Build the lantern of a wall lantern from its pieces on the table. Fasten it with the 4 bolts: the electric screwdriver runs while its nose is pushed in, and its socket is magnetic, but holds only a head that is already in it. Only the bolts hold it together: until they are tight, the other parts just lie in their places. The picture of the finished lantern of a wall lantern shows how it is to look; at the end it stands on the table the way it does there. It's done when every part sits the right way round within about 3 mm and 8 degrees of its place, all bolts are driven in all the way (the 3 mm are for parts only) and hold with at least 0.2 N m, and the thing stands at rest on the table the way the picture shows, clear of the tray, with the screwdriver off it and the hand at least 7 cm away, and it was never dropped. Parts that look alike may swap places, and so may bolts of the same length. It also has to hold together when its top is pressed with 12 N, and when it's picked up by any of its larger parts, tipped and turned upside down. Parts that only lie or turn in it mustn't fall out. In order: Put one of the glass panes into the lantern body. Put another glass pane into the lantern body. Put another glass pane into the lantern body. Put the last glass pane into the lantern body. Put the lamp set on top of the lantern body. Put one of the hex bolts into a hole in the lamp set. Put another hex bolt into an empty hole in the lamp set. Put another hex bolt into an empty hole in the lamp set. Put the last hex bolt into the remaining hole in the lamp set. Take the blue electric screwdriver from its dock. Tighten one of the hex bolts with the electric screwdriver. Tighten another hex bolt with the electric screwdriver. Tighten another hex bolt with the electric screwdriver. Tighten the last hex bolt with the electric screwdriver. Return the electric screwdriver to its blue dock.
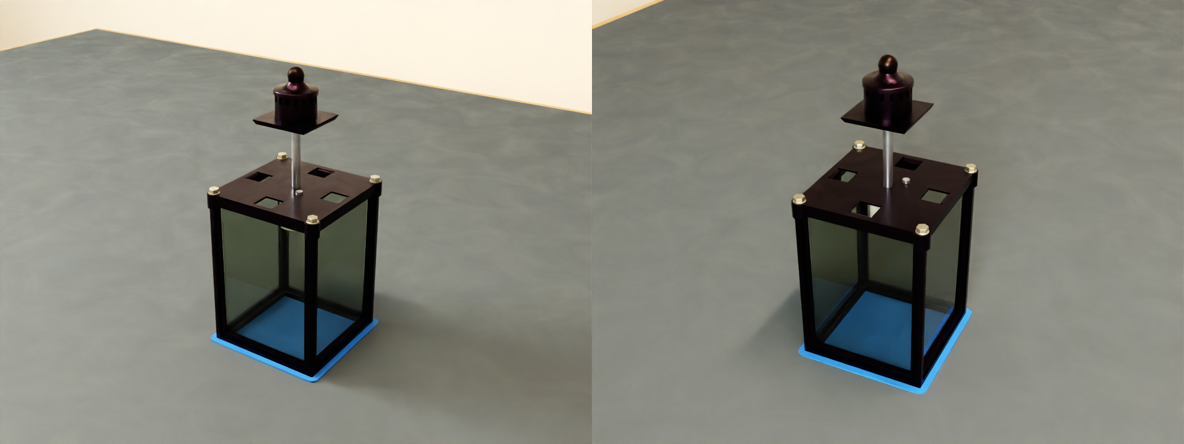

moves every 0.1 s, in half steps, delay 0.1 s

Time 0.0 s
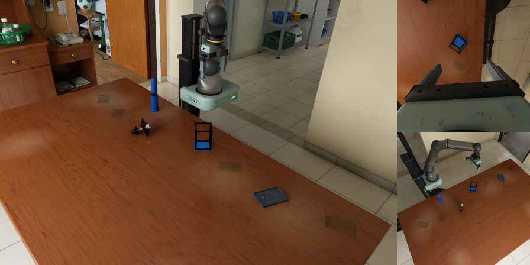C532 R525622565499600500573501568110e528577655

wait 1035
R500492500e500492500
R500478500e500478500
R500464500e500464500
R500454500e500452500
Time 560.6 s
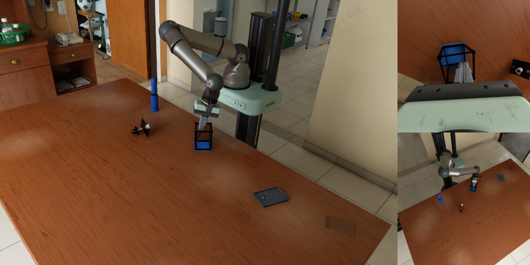C532 R513687561480598499402480497000e475596627

R500510500
R500500500
hold
hold
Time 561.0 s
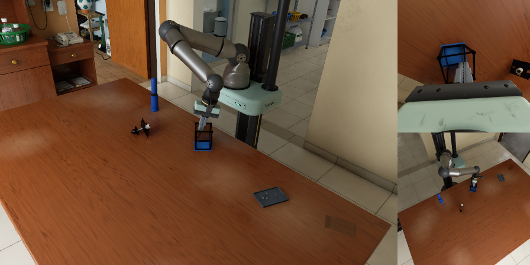C532 R513687561480598499402480497000e475596626

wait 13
R498500502
hold
R498498502
R498500502
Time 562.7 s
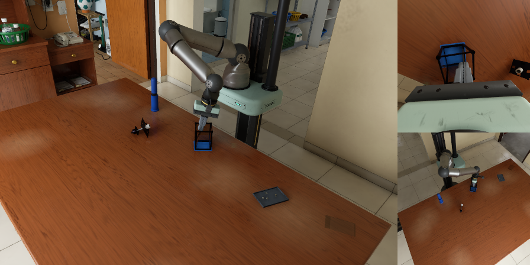C532 R513687561480598499402480497000e475596627

R498502500
R500504500
R502504498
hold
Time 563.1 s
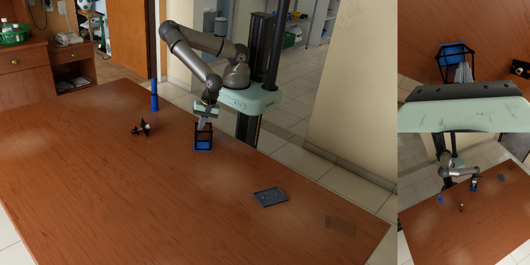C532 R513687561480598499402480497000e475596627

hold
hold
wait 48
R500500500500500500514
R500498500500500500509
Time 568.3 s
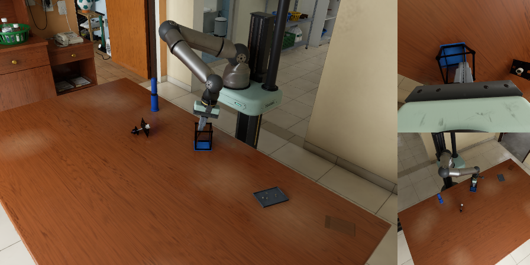C532 R513687561480598499402480497003e475596627

R500496502499500506506
R502490502499500516500
R504488501499500524500
R500486498498500528500
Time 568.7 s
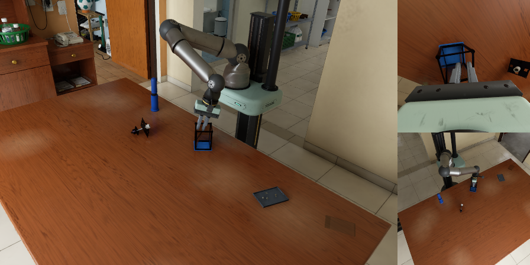C532 R513685561469595499405469497020e478592622

R492486498499500524500
R484488501e508490493
R477492501501500504500
R475496501
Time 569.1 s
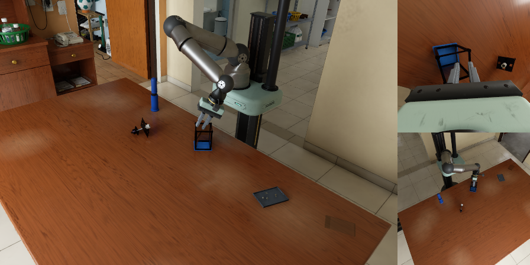C532 R510683561459591498409459497020e481588619

R482500498
R490500500
hold
hold
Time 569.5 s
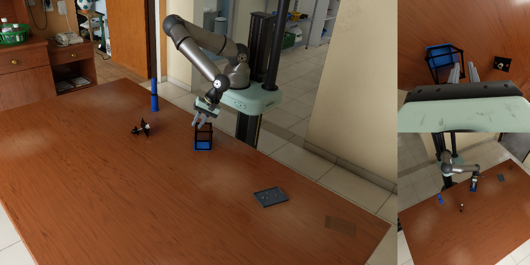C532 R508683561458591498409458497020e480588621

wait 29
R498500500
R496502501
R494502501
R494500499
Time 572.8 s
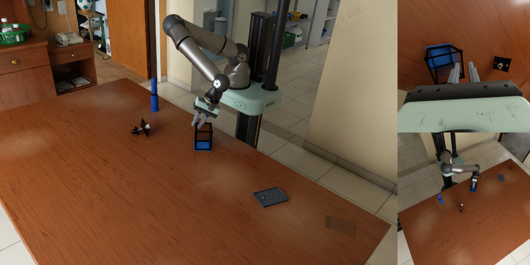C532 R507683561458591499409458497020e480588621

R494500499
hold
hold
hold
